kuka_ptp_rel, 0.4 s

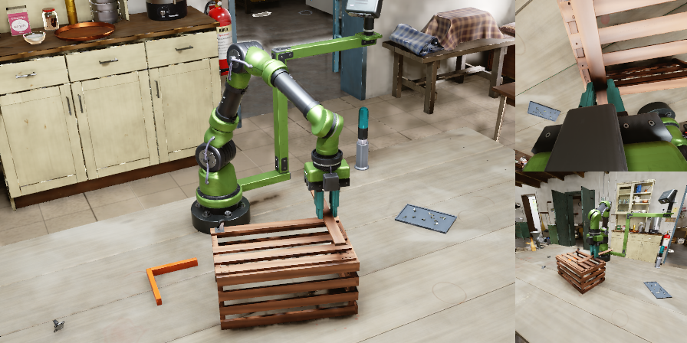R joints -36 18 -24 95 -16 82 3, 395 118 201, -1 0 -100, -28 -96 0, 23. Camera 1514 -548 981, -81 36 -46, 42 90 -4

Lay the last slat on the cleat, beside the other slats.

PTP_REL {A1 -0.42, A2 -4.66, A3 -6.06, A4 6.45, A5 0.46, A6 -2.54, A7 25.67}
GRIP(0.4)
